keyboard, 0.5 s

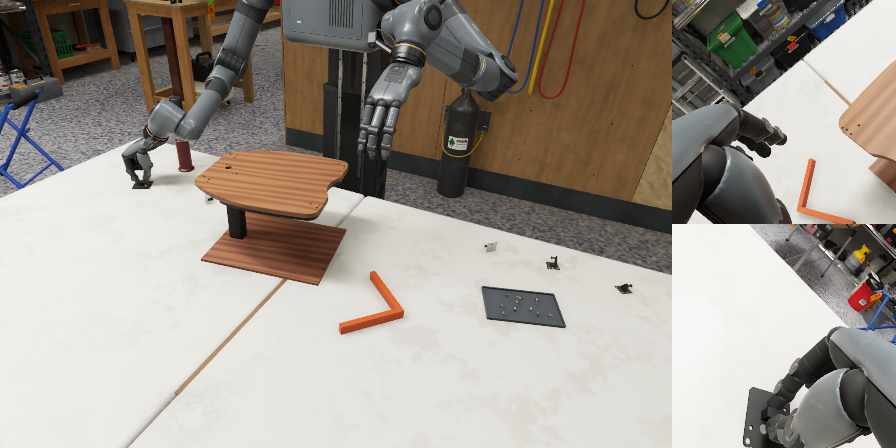R -539 628 1203, 0 100 1, -97 0 26, 0, tips 16 37 123, 24 56 125, 6 44 68, -13 41 60. L 92 340 839, 0 100 0, 46 0 89, 96, tips 17 13 122, 29 -106 123, 6 -107 125, -18 -107 121. Base. Camera 1406, 1 54 84, 100 -2 0

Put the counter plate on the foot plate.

R> d1 r7 s1 middle 0 0 -1 ring 0 1 -2
